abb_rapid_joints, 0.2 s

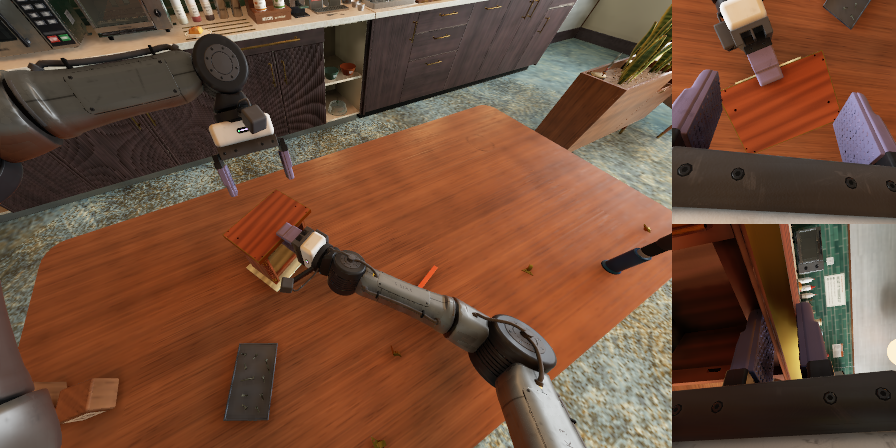R joints 59 9 -83 97 -7 -13 -24, 472 222 180, 30 95 -2, 0 2 100, 22. L joints 120 48 -114 92 141 -93 82, 481 244 348, -40 -35 -85, -67 75 0, 94. Torso joints 267. Base. Head 17 55. Camera 229 21 645, 55 17 -82, 29 -96 0
T_ROB_R: MoveAbsJ [58.8,9.4,-83.4,97.0,-7.3,-13.3,-23.6], vmax, fine, tool0;
T_ROB_R: g_MoveTo 21.8;
T_ROB_L: MoveAbsJ [120.3,47.7,-114.0,92.4,141.4,-93.2,82.3], vmax, fine, tool0;
T_ROB_L: g_MoveTo 94.0;
Set_torso [267.2];
Set_base [0.0,0.0,0.0];
Set_head [17.2,55.2];

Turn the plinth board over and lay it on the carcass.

T_ROB_R: MoveAbsJ [58.4,9.3,-83.1,96.8,-7.5,-13.0,-23.6], vmax, fine, tool0;
T_ROB_R: g_MoveTo 0.4;
Set_head [17.3,55.2];
